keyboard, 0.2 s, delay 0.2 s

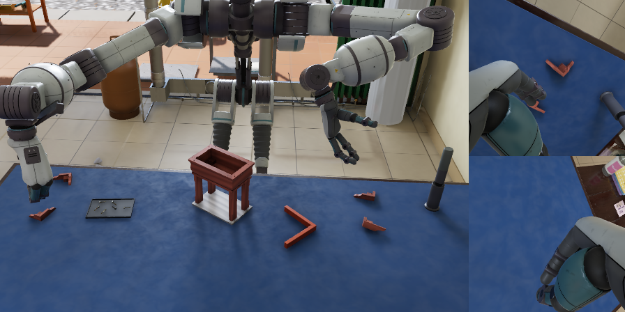R -515 771 1003, -34 89 30, 43 43 -80, 0, tips 21 46 153, 25 71 155, 8 55 93. L 406 803 1302, 77 27 -58, 25 -96 -11, 119, tips 21 13 152, 30 -129 154, 6 -130 155. Base. Camera 1803, 0 55 83, 100 0 0

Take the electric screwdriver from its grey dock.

L> d28 w3 i3 e8 l10
